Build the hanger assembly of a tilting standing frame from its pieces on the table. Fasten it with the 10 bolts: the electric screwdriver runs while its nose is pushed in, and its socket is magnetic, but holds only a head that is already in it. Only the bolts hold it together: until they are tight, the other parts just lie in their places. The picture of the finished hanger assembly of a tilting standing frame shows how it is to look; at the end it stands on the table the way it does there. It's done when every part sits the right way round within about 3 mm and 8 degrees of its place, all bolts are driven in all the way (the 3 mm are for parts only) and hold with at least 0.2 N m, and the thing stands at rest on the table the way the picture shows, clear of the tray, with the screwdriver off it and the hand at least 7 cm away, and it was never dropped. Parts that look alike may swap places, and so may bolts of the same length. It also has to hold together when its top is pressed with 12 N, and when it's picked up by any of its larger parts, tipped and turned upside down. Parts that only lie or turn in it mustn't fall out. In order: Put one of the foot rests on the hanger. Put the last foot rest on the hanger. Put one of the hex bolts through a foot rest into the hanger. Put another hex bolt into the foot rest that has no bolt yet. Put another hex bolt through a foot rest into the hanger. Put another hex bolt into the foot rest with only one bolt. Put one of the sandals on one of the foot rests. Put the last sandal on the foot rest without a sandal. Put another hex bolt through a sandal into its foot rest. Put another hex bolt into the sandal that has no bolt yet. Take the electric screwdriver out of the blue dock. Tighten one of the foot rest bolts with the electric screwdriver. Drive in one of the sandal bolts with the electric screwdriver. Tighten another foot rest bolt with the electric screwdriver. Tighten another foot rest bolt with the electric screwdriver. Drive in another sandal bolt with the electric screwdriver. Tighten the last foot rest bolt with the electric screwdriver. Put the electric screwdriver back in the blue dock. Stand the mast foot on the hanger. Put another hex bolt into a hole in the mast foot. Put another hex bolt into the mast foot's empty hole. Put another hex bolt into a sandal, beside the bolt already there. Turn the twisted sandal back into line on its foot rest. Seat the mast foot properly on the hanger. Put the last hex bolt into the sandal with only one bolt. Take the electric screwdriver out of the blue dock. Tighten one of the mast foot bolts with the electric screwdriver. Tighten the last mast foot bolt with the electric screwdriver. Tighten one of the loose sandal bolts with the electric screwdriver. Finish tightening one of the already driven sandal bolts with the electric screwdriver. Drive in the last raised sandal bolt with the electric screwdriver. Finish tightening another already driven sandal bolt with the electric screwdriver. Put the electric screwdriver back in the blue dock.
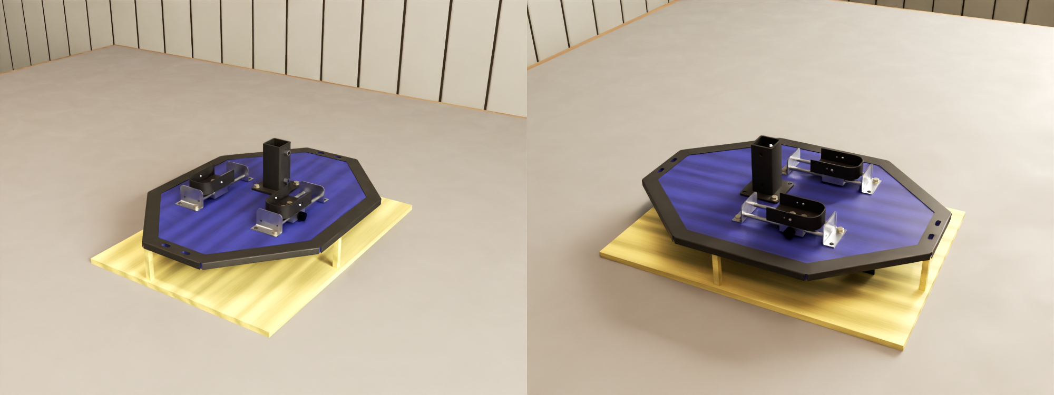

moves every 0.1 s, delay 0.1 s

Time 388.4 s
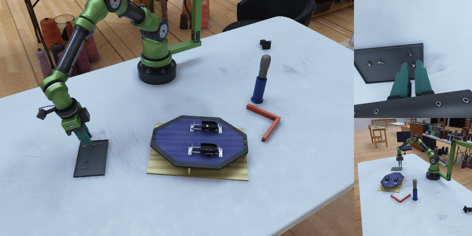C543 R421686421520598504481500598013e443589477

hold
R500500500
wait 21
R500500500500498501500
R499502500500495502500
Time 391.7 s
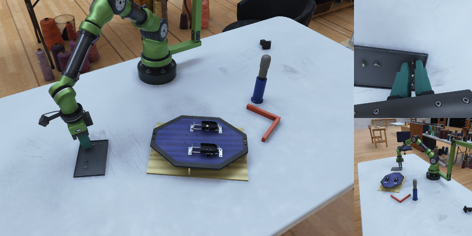C543 R420691421509600503460500592013e446590475

hold
R500501500500500500495
hold
R500501500500500500495
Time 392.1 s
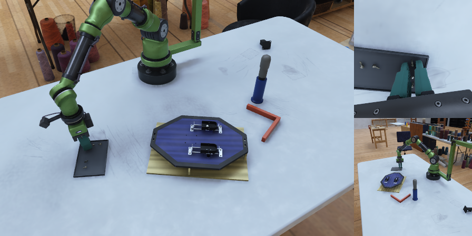C543 R420692421508600504460500592011e446590475

R500501499500500500497
hold
hold
hold
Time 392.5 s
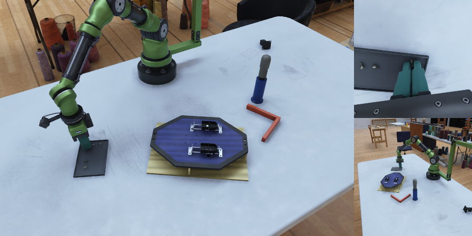C543 R420692421508600504460500592006e446590475

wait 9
R501499500
R501491500500501500500
R503482500500504500500
R509480500500513500500
R515484500500522500500
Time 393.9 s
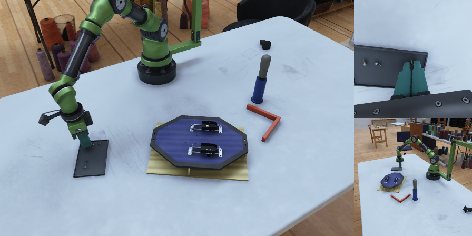C543 R420688421508600503463500593006e447589476

R519489499500527500500
R520492499500529500500
R520493499500529500500
R519493499500528500500
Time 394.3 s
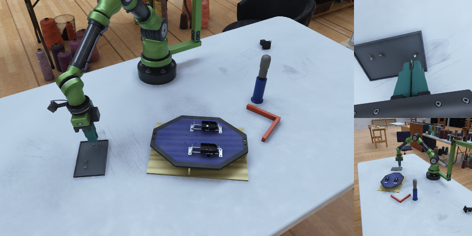C543 R428683420509600500499500600006e454584478

R519493500500528499500
R519493500500529499500
R519493500501529500500
R519494500501528500500
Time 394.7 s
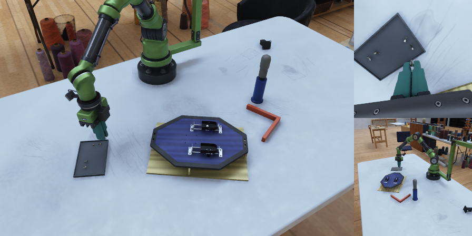C543 R436680420509600496540500592006e461580480

R518495500500528500500
R518495501500529500500
R519494501500529500500
R518494500500529500500e521496505
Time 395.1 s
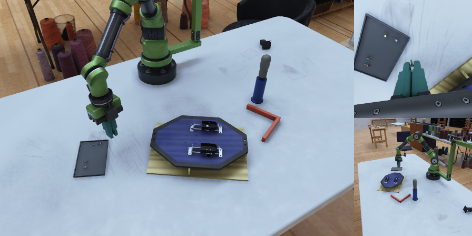C543 R444678420506600493575500567006e468577483

R518496500500529500500
R519496499500528500500
R519496499500528500500
R519497500500529500500
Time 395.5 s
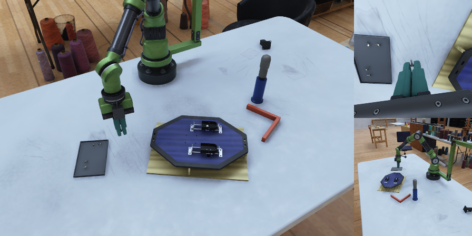C543 R452675420503600491595500530006e477575485

R519498501500529500500
R518499500500529500500
R518499500500529499500
R518499501501528499500
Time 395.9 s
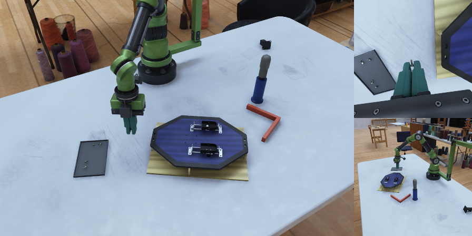C543 R460674420499600491599500487006e484575487

R518499500501528500500
R519500499500529500500
R519500499500529500500
R519500500500529500500
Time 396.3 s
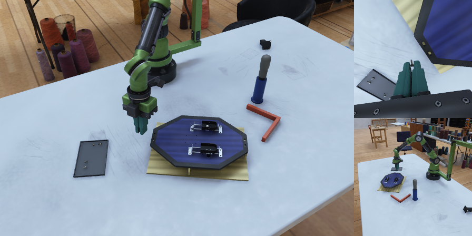C543 R468674421496600493585499447006e492576488

R519499500500529500500
R518499501500528500500e523508502
R517500500500527500500
R517502500500526500500
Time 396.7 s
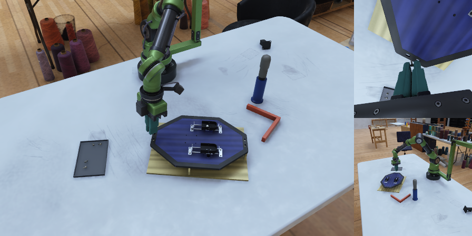C543 R476674421493600495556500417006e501579488

R513506500500519500500
R509510501500511500500
R503508501500505500500
R501503500
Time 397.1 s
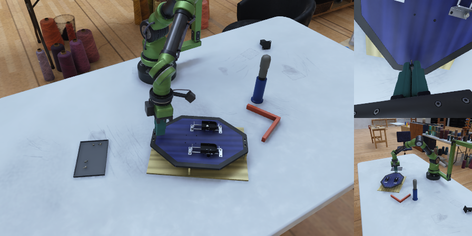C543 R482676421492600497530500405006e507583488

hold
hold
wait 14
R500502501
R500506502500501500500
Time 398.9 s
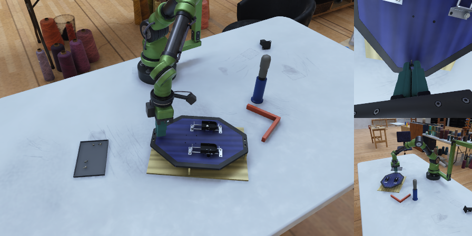C543 R482677421492600498529500404006e508583488

R500508502
R500508501
R500505500
R500502500
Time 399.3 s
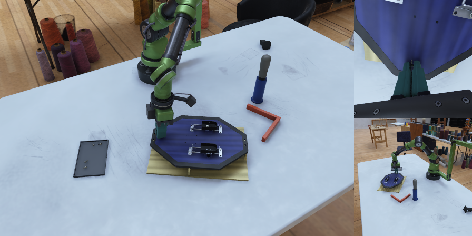C543 R482680421492600498528500404006e508584487

R500500500500500500514
hold
hold
hold
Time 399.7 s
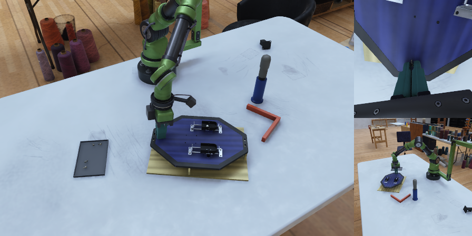C543 R482680421492600498528500404006e508584487

hold
hold
hold
hold
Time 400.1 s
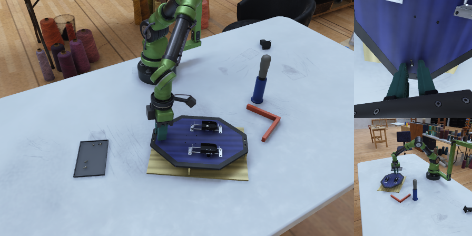C543 R482680421492600498528500404020e508584487

hold
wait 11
R500500500500500499500
R501498500502500492500
R503496501505500483500
